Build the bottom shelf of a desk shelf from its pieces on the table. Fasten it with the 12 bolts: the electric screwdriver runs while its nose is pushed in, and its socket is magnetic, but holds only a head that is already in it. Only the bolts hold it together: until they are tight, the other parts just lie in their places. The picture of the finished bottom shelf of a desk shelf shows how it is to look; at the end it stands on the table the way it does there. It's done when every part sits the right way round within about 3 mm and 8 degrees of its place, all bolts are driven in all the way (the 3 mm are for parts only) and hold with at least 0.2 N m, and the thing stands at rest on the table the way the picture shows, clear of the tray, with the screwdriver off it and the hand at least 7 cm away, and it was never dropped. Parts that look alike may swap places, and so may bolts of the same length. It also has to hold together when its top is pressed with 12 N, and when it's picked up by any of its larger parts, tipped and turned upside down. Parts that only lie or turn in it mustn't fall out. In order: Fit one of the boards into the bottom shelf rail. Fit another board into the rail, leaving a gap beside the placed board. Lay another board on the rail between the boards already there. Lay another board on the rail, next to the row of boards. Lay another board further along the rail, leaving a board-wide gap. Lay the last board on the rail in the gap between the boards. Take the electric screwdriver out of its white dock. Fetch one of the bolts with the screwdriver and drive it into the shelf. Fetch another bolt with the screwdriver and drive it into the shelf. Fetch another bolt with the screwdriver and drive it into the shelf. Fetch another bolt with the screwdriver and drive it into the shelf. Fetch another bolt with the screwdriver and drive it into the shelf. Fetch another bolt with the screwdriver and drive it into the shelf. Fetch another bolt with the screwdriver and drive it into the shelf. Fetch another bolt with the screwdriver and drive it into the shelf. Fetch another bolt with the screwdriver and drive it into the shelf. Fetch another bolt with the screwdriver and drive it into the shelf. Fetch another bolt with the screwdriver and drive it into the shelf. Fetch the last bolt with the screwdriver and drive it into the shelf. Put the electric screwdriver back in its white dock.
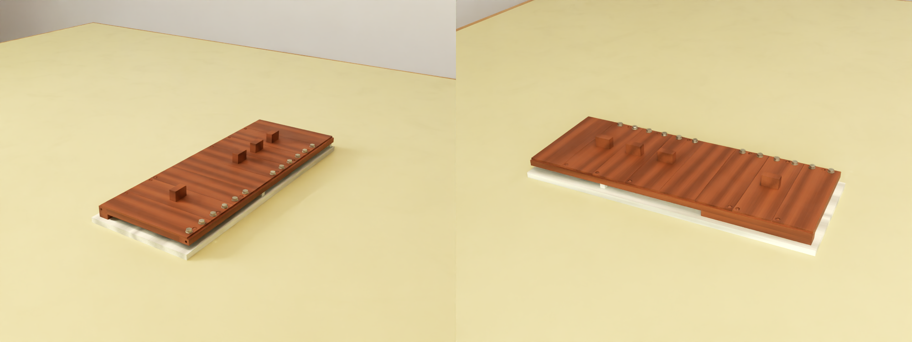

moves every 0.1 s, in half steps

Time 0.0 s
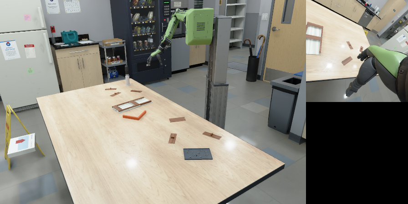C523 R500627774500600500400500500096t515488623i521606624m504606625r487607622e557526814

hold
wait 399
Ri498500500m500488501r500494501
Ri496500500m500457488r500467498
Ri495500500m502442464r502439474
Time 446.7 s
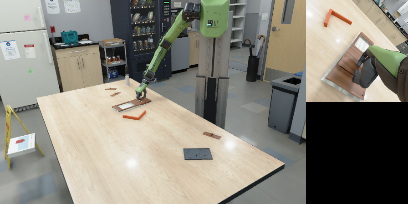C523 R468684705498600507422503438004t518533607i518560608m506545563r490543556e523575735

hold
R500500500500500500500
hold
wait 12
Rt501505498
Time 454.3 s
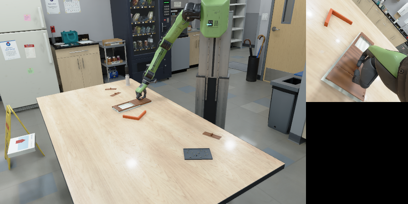C523 R468685704497600508422502437004t518534605i519559607m506545563r490543556e524576734

R499504498
R502506499
hold
hold
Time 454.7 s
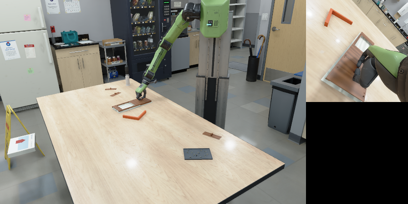C523 R468685704497600508422502437000t518537603i519558607m506545563r490543556e524576734

R502504503
hold
R501504504t500500501
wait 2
Rt500500501i500496499
R500506503t500501501
R501506502
hold
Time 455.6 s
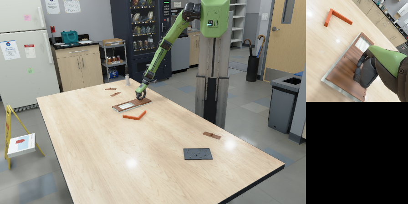C523 R468685704496600508422502437000t517539603i519558607m506545563r490543556e524576734

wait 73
Rt500497502i500499499m500500502r500499501
Rt500492504i499504500m500499506r500499505
Rt500490504i499508501m500499510r501496507
Rt500490503i499508501r500498507
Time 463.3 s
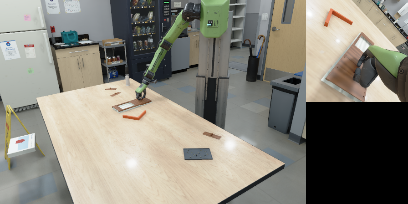C523 R468685704497600508422502437000t517537603i518562607m506544569r490541560e524576734

Rt500488505m500500505r500499506
Rt501488505
Rt501489505m500500501
Rt501489505i500501500
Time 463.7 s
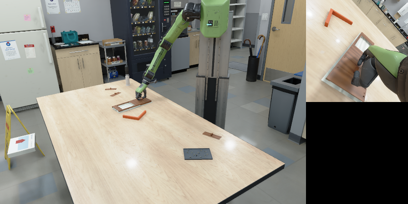C523 R468685704497600508422502437012t517528605i517566608m506544574r490540566e524576734

Rt500493503
Rt500502499
R499496498t500505498
R500490500t500504499
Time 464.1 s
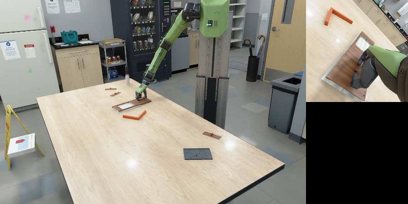C523 R468685705497600508422502437016t518524607i517567608m506544574r490540566e524576734

R500486500
R500484500499500498500
R500480500499500498500
R501476502500500497500
